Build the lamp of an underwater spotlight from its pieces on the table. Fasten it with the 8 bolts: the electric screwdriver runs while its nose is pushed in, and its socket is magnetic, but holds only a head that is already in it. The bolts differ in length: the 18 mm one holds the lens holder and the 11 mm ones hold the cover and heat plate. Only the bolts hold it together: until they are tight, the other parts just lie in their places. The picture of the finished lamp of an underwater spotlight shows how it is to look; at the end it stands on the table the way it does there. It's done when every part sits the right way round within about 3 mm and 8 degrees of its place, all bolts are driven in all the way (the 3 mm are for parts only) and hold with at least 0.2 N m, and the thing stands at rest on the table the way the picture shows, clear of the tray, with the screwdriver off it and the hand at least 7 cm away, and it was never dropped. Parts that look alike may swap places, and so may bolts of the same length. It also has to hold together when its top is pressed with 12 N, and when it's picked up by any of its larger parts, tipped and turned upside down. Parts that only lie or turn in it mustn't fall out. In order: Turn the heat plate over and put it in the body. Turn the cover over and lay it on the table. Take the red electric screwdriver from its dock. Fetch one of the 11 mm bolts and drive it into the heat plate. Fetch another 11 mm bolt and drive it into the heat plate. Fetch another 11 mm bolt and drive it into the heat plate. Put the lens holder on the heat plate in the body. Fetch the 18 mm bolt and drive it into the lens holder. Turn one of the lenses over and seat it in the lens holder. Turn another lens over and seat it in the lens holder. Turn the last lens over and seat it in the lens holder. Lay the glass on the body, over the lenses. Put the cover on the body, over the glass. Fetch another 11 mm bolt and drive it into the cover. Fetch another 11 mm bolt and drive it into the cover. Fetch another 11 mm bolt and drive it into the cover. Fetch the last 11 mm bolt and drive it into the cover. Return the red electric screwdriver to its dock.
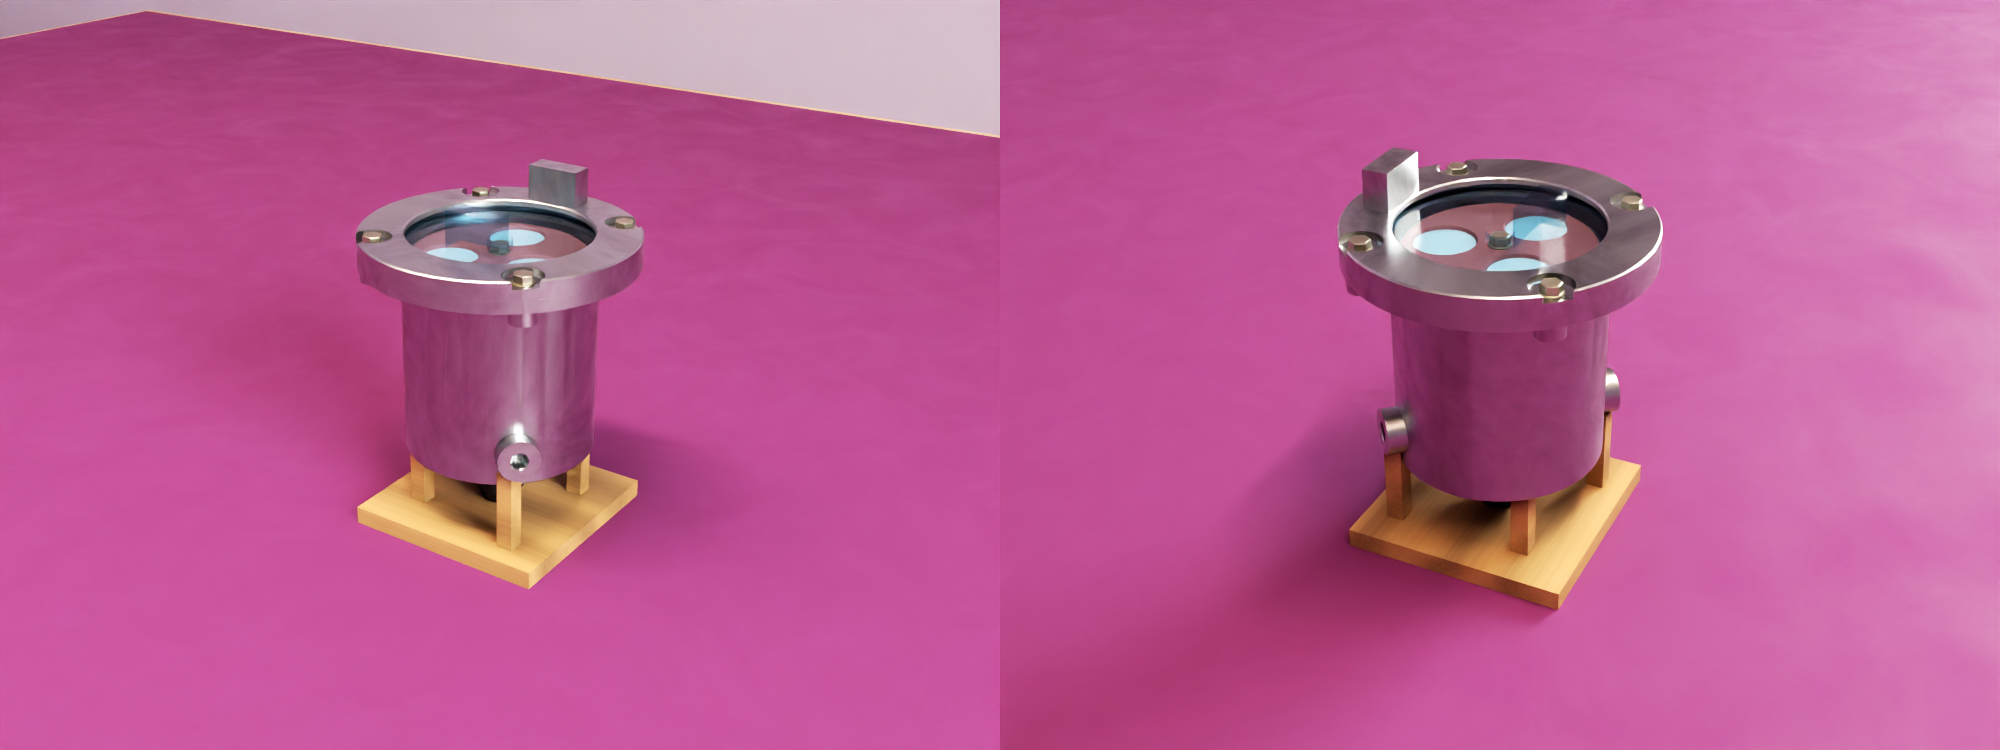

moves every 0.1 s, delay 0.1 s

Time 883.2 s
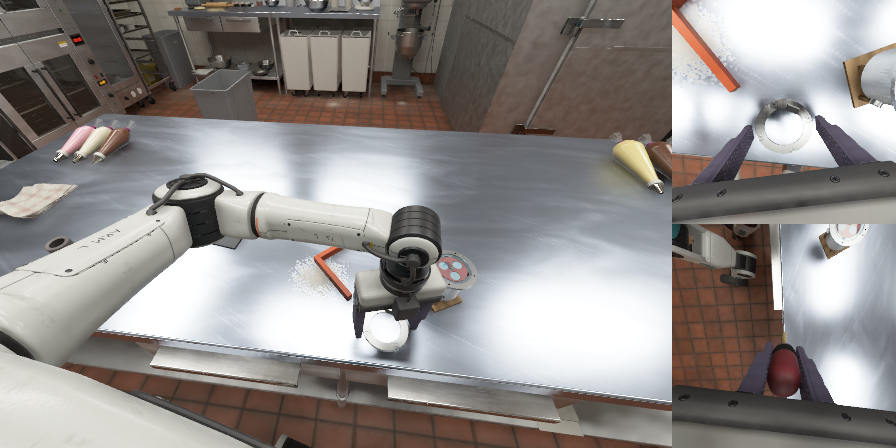C544 R610562278499600502531498595036e629523212 L521626307502600501599497514099e448560321 E518545

L500501500500501500496
L500501500500501500508
L500501500500500500497
hold
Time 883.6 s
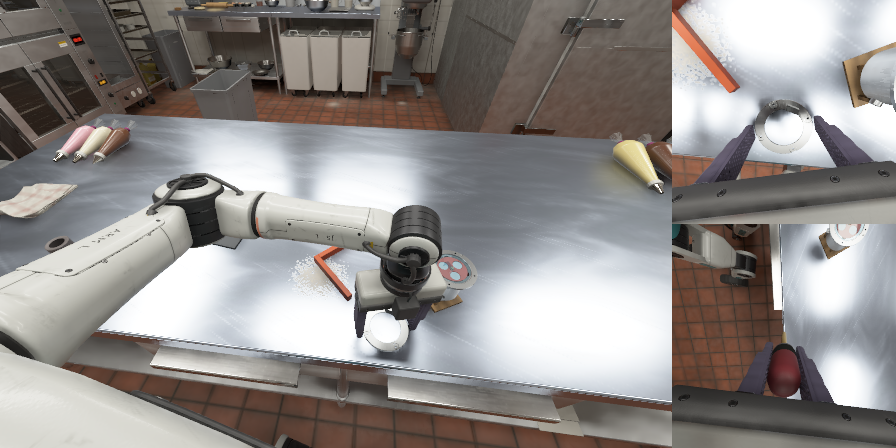C544 R610562278499600502531498595036e629523212 L521626307502600501599497514095e448560321 E518545

hold
L500501500500500500497
hold
L500501500500500500497
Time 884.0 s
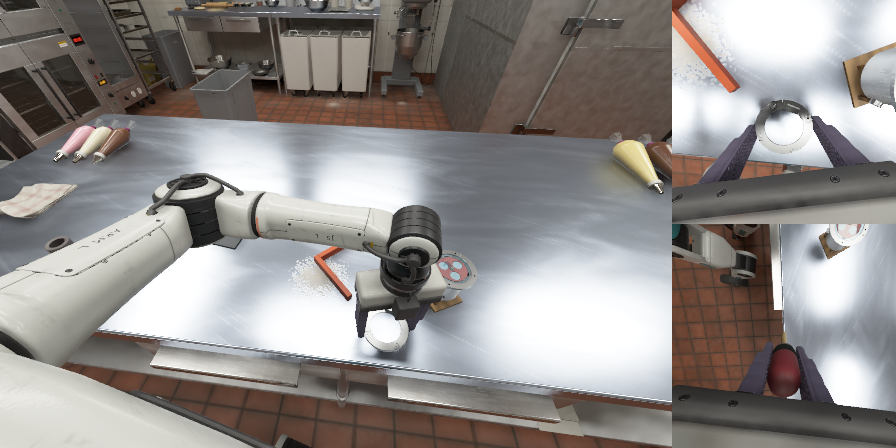C544 R610562278499600502531498595036e629523212 L521626307502600501599498514090e448560321 E518545

hold
hold
L500501500500500500496
L500501500500500500508
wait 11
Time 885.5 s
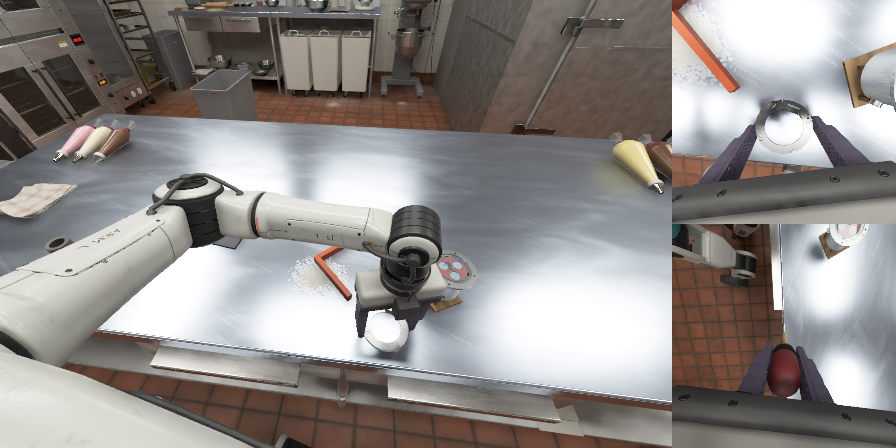C544 R610562278499600502531498595036e629523212 L521626307502600501599497514090e448560321 E518545

hold
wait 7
L500499499
L500492500
L501481501500501500500
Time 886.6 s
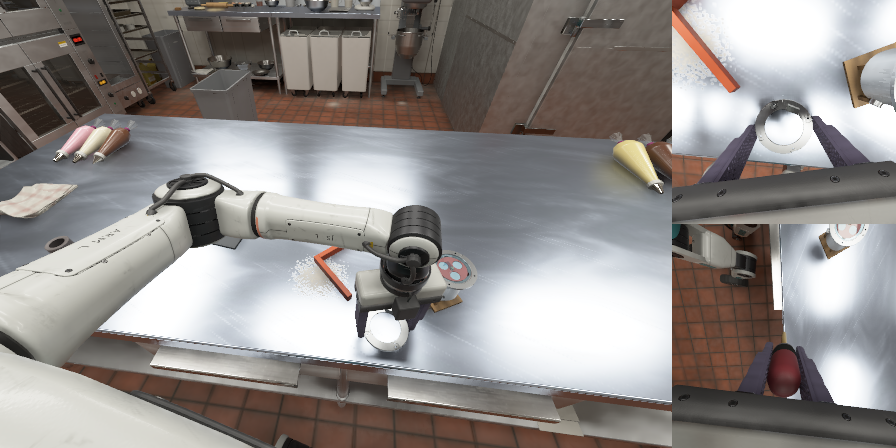C544 R610562278499600502531498595036e629523212 L521626307503600501599497514090e448560321 E518545

L505468503500504500500
L508461505500506500500
L511456507500508500500
L514455508500511500500
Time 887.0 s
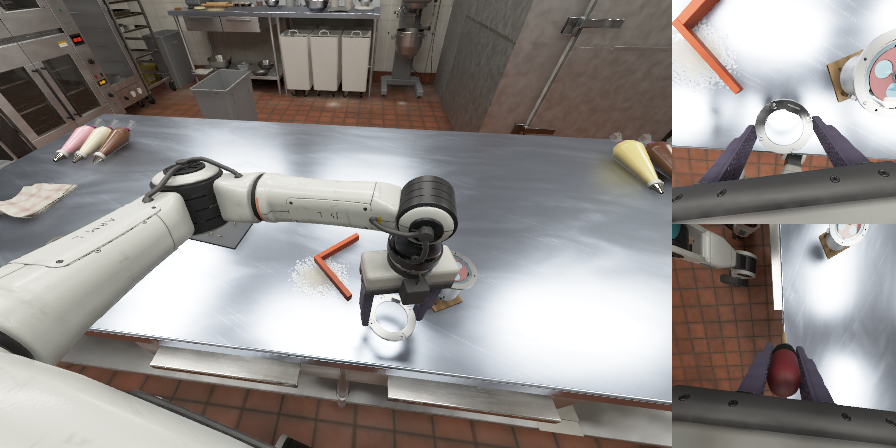C544 R610562278499600502531498595036e629523212 L523613308503600501600497509090e450554323 E518545

L518456511500515500500e518462501
L523461514500519500500
L529473518501523500500
L534487520500526499500
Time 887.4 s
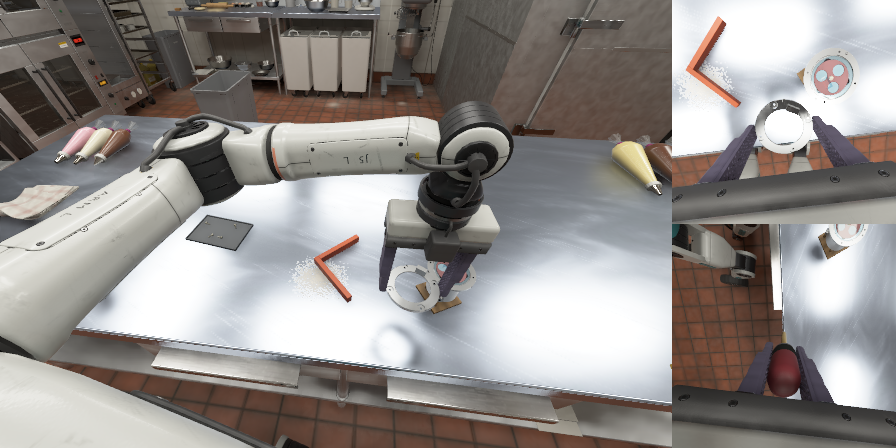C544 R610563278499600502531498595036e629523212 L531596313502600500599498486090e459541323 E518545

L538497522500528499500
L537506523501528499500
L531515520501522499500
L523518515501515499500
